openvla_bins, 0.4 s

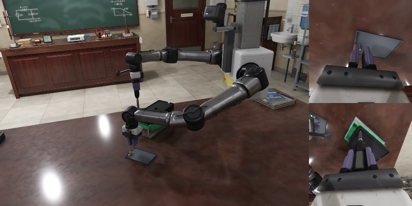R -109 -95 1415, 6 91 41, -20 -39 90, 29. L -117 218 1286, 4 92 39, 88 15 -45, 13. Base. Camera 779, -6 -91 -41

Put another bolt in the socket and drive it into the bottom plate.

128 133 129 128 128 128 1 128 128 128 128 128 128 35 128 128 128
